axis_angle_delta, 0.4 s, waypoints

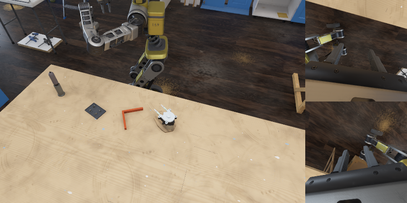R 337 -211 248, 0 0 -100, -88 -47 0, 40. L 344 198 251, 0 0 -100, 96 -29 0, 66. Base. Camera -118 1352 1002, 4 -64 -76, -100 -5 -1

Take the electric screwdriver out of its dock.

right position: 0.1 0.2 0.0; rotation: 0.03 -0.02 1.00 0.5
left position: -0.3 0.2 0.0; rotation: 0.11 -0.19 0.98 0.3
base: 5.3 -0.1 -1.1
